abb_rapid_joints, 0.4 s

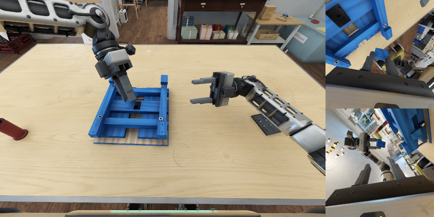R joints 33 40 -39 83 -33 82 25, 410 -106 168, -26 96 11, -46 -2 -89, 54. L joints 110 34 -120 91 -33 81 -2, 376 103 179, -54 -34 -77, -48 -62 62, 32. Torso joints 353. Base. Head 0 52. Camera 115 0 458, 61 0 -79, 0 -100 0
T_ROB_R: MoveAbsJ [33.5,40.4,-39.5,82.5,-33.3,81.6,25.5], vmax, fine, tool0;
T_ROB_R: g_MoveTo 53.9;
T_ROB_L: MoveAbsJ [109.9,33.8,-120.4,90.8,-33.1,80.8,-2.4], vmax, fine, tool0;
T_ROB_L: g_MoveTo 31.5;
Set_torso [352.6];
Set_base [0.0,0.0,0.0];
Set_head [0.1,52.1];

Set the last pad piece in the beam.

T_ROB_R: MoveAbsJ [37.0,54.0,-39.9,87.3,-44.3,85.7,23.3], vmax, fine, tool0;
T_ROB_R: g_MoveTo 44.9;
T_ROB_L: MoveAbsJ [108.8,36.3,-126.3,90.7,-40.2,91.3,19.9], vmax, fine, tool0;
T_ROB_L: g_MoveTo 0.0;
